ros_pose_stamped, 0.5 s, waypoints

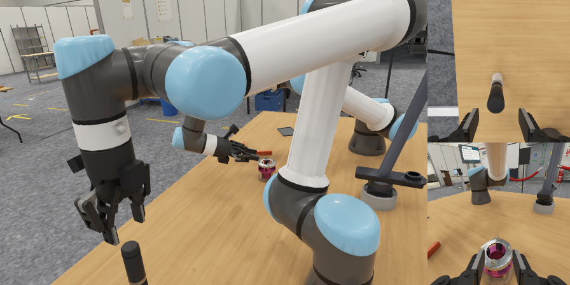R 424 21 115, -74 -57 -36, -59 80 -6, 40. L 386 668 283, 1 0 -100, 0 -100 0, 56. Camera 34 938 586, 48 -79 -38, -87 -49 -8
right_pose: {position: {x: 0.4245, y: 0.0215, z: 0.1152}, orientation: {x: 0.239, y: -0.789, z: 0.201, w: 0.529}}
right_gripper: {position: 0.0403}
left_pose: {position: {x: 0.3859, y: 0.6676, z: 0.2831}, orientation: {x: 1.000, y: 0.000, z: 0.005, w: 0.002}}
left_gripper: {position: 0.0558}

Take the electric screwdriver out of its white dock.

right_pose: {position: {x: 0.4537, y: -0.0200, z: 0.0992}, orientation: {x: -0.005, y: -0.860, z: 0.006, w: 0.510}}
right_gripper: {position: 0.0835}
left_pose: {position: {x: 0.3861, y: 0.6675, z: 0.2831}, orientation: {x: 1.000, y: 0.000, z: 0.004, w: 0.002}}
